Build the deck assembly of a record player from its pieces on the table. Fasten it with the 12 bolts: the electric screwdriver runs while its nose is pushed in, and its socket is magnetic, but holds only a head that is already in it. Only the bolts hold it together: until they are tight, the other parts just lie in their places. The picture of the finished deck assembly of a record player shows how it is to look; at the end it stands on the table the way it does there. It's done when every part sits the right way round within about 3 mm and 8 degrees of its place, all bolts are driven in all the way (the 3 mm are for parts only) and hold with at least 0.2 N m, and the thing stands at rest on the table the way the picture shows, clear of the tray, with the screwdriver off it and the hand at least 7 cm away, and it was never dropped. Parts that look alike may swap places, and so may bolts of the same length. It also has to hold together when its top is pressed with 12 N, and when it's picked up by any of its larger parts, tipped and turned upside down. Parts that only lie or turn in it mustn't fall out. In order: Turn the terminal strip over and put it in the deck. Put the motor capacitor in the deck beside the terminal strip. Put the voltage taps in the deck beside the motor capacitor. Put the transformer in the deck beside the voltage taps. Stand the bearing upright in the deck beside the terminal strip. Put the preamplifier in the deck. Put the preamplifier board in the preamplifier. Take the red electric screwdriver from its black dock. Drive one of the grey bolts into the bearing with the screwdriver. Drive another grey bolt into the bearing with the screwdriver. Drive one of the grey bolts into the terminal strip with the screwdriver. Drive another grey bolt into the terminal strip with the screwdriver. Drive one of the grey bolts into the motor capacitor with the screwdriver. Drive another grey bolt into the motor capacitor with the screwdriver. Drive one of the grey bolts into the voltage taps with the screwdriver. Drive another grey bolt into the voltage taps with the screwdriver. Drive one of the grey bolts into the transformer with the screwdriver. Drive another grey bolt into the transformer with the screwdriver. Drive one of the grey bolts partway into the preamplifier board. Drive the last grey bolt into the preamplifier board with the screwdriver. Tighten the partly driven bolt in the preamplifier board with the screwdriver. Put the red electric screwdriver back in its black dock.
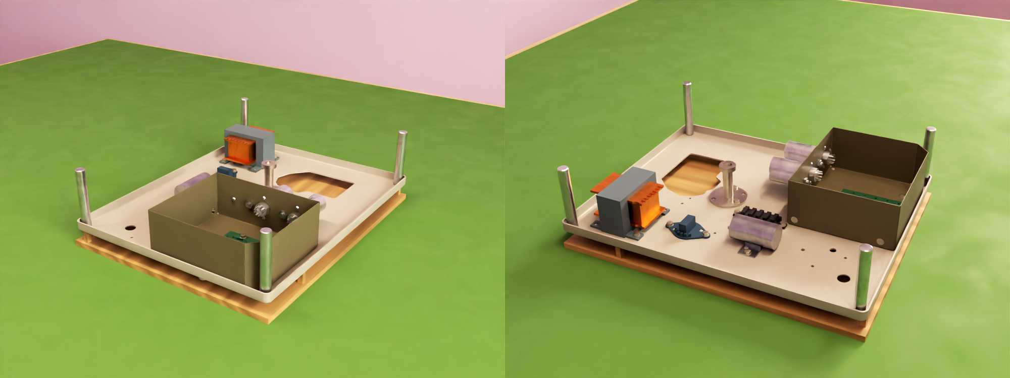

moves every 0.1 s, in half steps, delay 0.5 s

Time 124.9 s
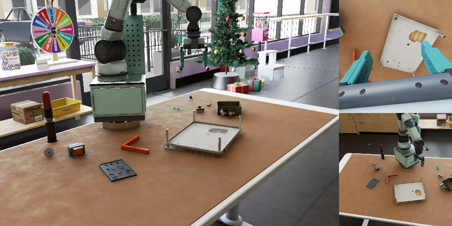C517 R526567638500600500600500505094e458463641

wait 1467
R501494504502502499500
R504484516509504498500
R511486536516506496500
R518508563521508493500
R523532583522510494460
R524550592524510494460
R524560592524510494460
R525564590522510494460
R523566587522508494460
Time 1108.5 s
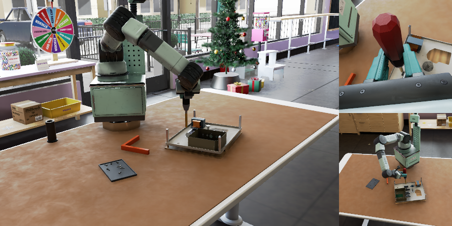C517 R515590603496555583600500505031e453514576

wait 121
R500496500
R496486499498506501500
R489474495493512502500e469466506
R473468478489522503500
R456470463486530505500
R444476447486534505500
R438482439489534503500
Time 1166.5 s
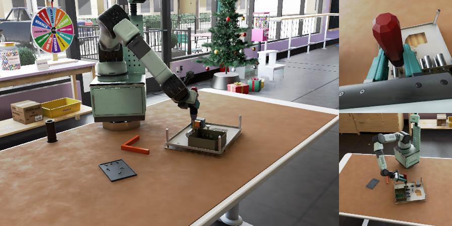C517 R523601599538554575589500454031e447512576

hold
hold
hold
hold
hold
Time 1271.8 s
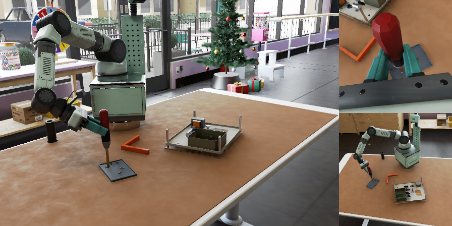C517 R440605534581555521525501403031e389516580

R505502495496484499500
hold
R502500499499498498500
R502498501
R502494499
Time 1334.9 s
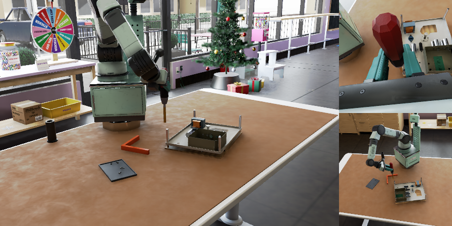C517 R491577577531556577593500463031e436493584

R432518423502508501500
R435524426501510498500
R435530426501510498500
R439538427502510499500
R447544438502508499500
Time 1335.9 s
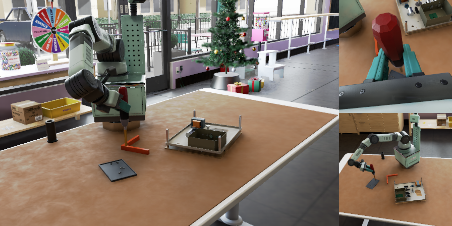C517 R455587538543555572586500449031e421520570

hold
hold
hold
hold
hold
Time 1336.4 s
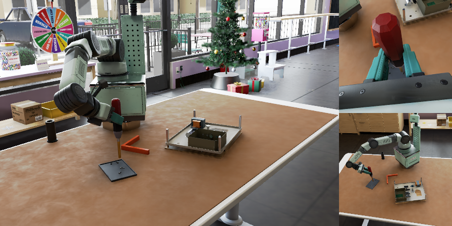C517 R451595533545555570584500446031e419533567

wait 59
R500504500
R501512498
R501522498
R501530498
R500532500
R500526500
R500518500
R500512500
R500508500
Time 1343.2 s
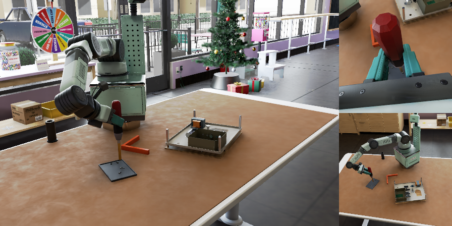C517 R451597533545555570584500446031e419535567

R500506500
R500504500
R500504500
hold
R500504500
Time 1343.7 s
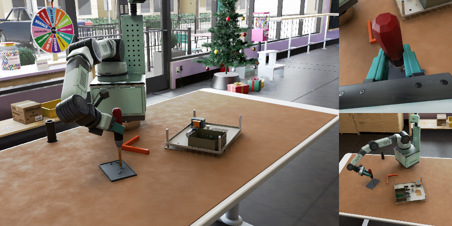C517 R451604533545555570584500446031e420540566

R501504498500504500500
R501502496500510500500
R504502495500520500500
R507502491500530500500
R505502489498536499500
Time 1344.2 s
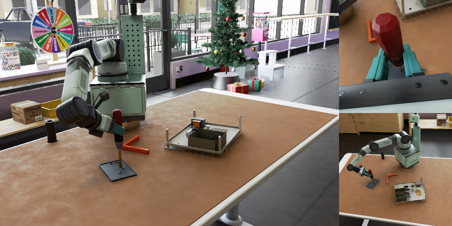C517 R451605533545555570584500446031e420541566

R505502489498536499500
R505500489498536501500
R507500490499536502500
R508502488500538500500
R508502488500538500500
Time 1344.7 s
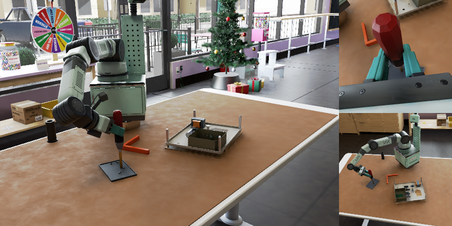C517 R452605532554554565576501435031e416538567

R507500490498536501500
R505500489498536501500e467462520
R505502489498536499500
R506502487500536500500
R508500488500536500500
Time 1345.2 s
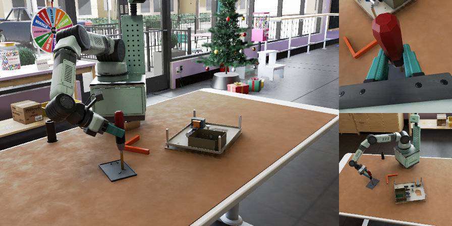C517 R454605529572554543551501414031e408527570

R507502490500538500500
R507502490498538499500
R507502490499536502500
R507500490500536500500
R505500489500536500500
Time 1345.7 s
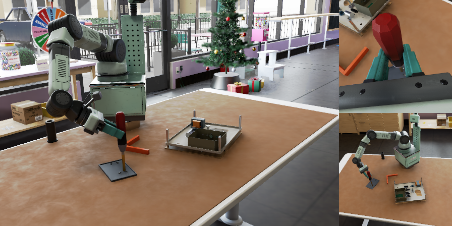C517 R455605526582555518521501402031e401518575

R505500489500532500500
R505502491500526500500
R503502497500518500500
R502502499
hold
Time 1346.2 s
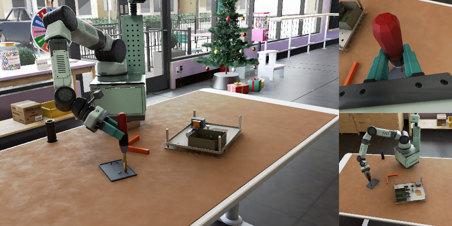C517 R457605523583555489487501401031e395511580

R502498501
R502494501
R500492500
R502488501498498499500
R503480505494494500500
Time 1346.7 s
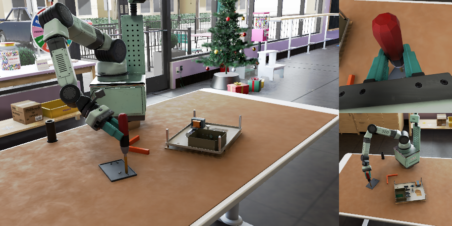C517 R458605522579555473467500406031e391509583

R503480513489488501500
R501484525481482503500
R501490535476476506500
R499496539474474505500
R496500543472472505500
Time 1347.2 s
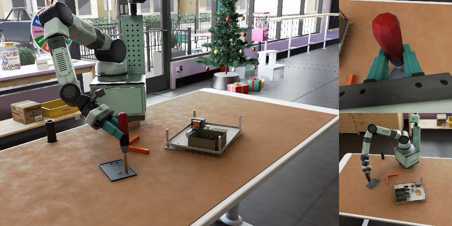C517 R458604522579555473468500405031e391508584

R495502542472474503500
R492504543472472503500
R488508542472474503500
R484510543470474502500
R482512543470474502500
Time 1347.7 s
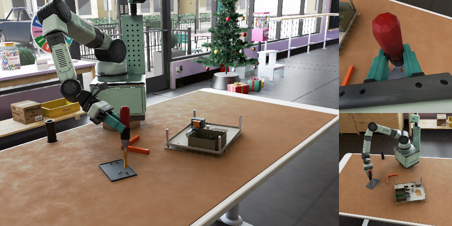C517 R458601529581554477485483403031e388505587

R481514540470474502500
R481516540471474500500
R479518538471474500500
R475524537471474500500
R474526534471476500500
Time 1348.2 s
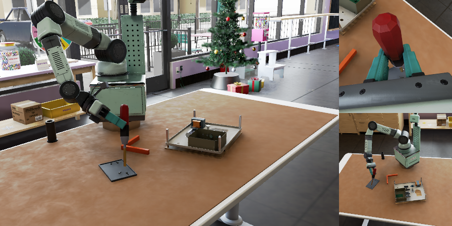C517 R456603540584552483508458410031e380507590

R473526532471476498500
R471526529469476498500
R470530527469476498500
R472534525469476498500
R471536521469476498500
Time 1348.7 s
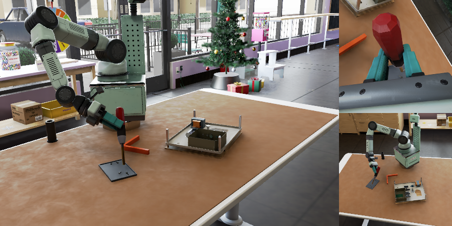C517 R451608550586549490528436428031e372512594

R471536515470478496500
R473538509470478496500
R478536504474482497500
R488528499480486497500
R495518496488492499500
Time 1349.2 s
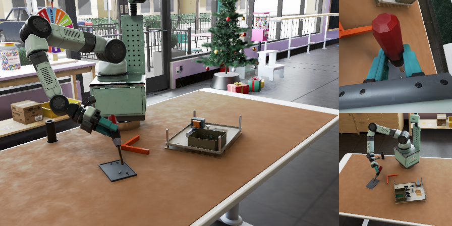C517 R444616558588546496540420456031e364521597

R499508498
hold
hold
hold
hold
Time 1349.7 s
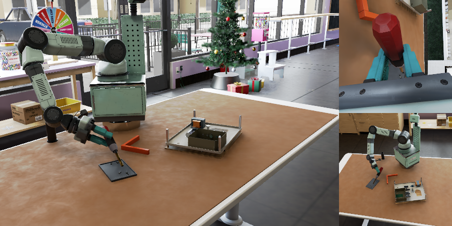C517 R438625560590544501543411484031e359532598

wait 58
R501500498
R502500492
R506500487
R509502484
R511506482
R511506484
R508504488
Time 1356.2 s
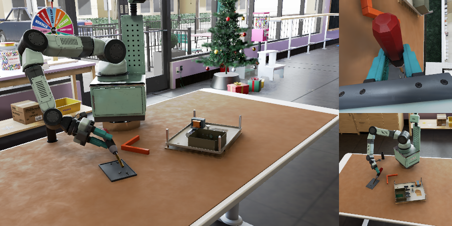C517 R437626559590544501543411486031e359534598

R508504488
R507504490
R504502493
R502500494
R501500496
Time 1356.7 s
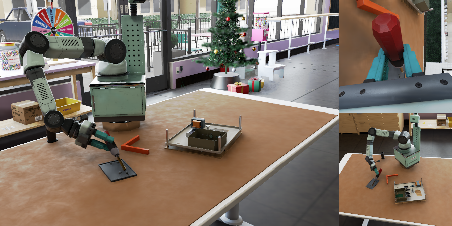C517 R440627556590544501543411486031e361536595

R504500495
R506500493
R507498491
R504496493
R504494493
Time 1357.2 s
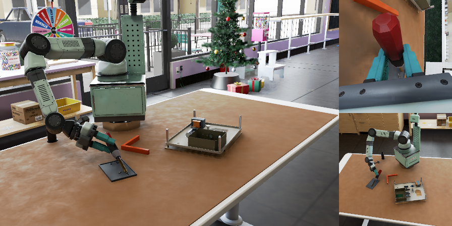C517 R441628553590544501543411486031e363537593

R504496495
R503498497
R502500499
R501502498
R501502498
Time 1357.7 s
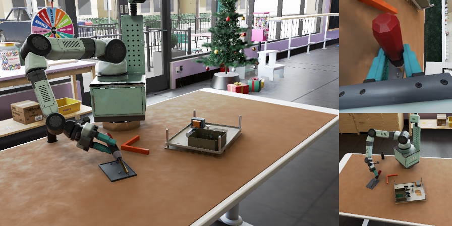C517 R442628551590544501543411486031e364537592

R501502498
R501502498
hold
R501500498
R501498498
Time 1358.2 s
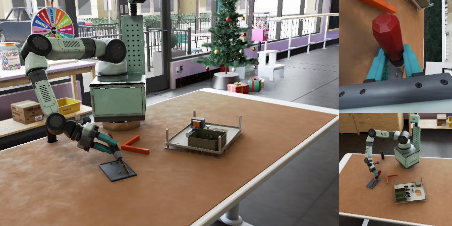C517 R443628551590544501543411486031e364538592

R501496498
R501496498
hold
R500498500
R498496501
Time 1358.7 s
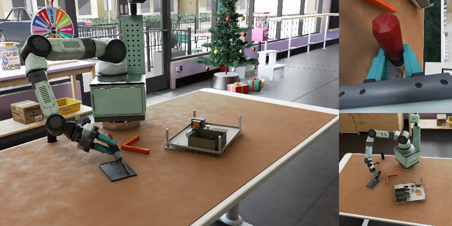C517 R443629550590543501543411487031e364538591

R496494507
R492494514
R490492520501500498500
R488488522
R488488522
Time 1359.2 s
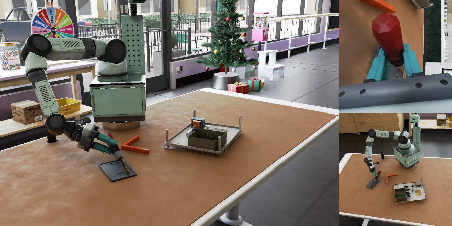C517 R443628550590544501543411486031e365538591

R488490520
R492492514
R495496509
hold
hold
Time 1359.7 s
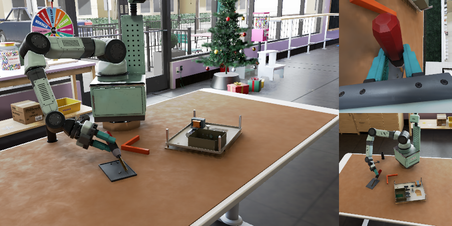C517 R441627554590543501543411486031e362536594

hold
hold
hold
hold
hold
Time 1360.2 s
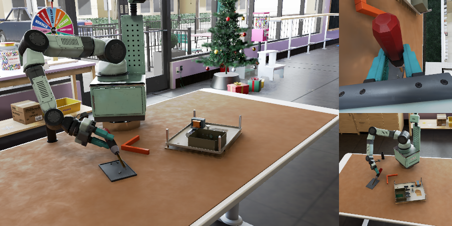C517 R439626557590543501543411486031e361534596

hold
hold
hold
hold
hold
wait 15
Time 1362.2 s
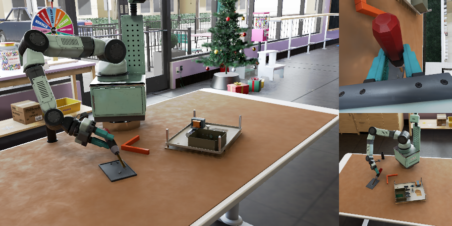C517 R439626557590543501543411486031e361534596

hold
hold
hold
hold
hold
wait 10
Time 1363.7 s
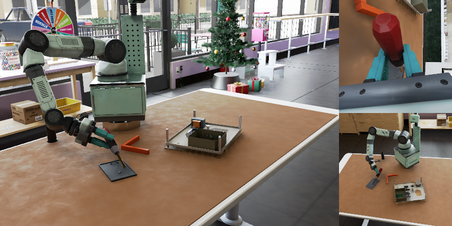C517 R439626557590543501543411486031e361534596

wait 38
R500496500
R501478502501498502500
R505456505506496508500
R516432519513492514500
R529422537518490517500
R543420555519490520500
R551428564519490520500
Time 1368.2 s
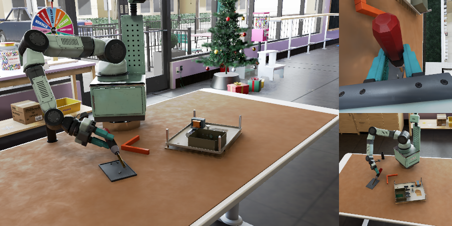C517 R440625557590543501543411486031e361534596

R557434570521488520500
R559442572521488520500
R563448573520488518500
R567450574520488518500
R567454574521488520500
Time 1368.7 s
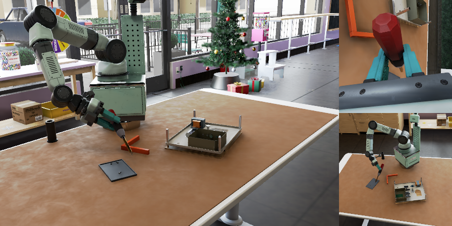C517 R446608566582556514557421478031e371511596

R567458574521488520500
R568464571520490518500
R570466569520490518500
R574470570520490518500
R574474570522488519500
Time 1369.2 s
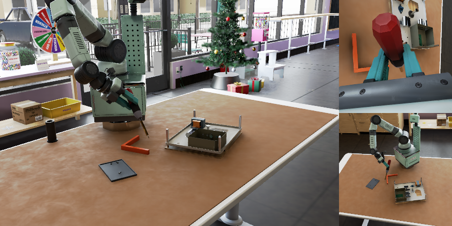C517 R463594585568565533573438471031e392488598

R574478568522488519500
R577480567521488520500
R579486566522490519500
R581492566522490519500
R582500562522490519500
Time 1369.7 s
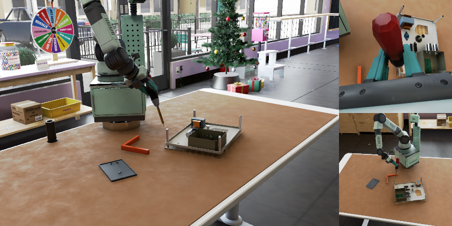C517 R481585603552568551585458469031e415477601

R583508558523488521500
R581524545523488521500
R575538529522490519500
R556544515515494513500
R538544504
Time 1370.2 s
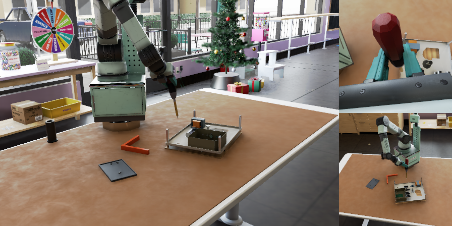C517 R502582621534564569594480472031e435478599

R523540500502500501500
R515536498
R509524498
hold
hold
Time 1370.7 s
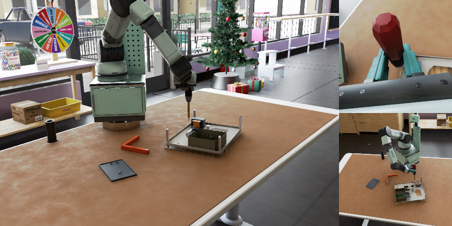C517 R520591629518555581598500479031e458493590

hold
hold
hold
hold
hold
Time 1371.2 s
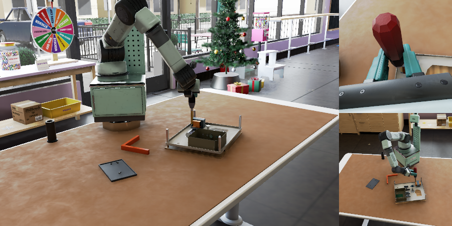C517 R523597629517555582598500479031e463500587

hold
hold
hold
hold
hold
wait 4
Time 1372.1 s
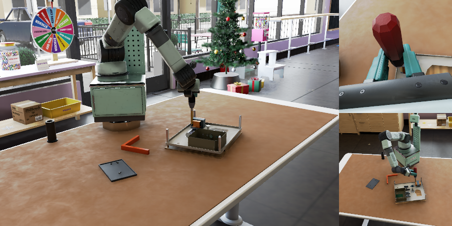C517 R523597629518555582598500479031e463500588

hold
hold
hold
hold
hold
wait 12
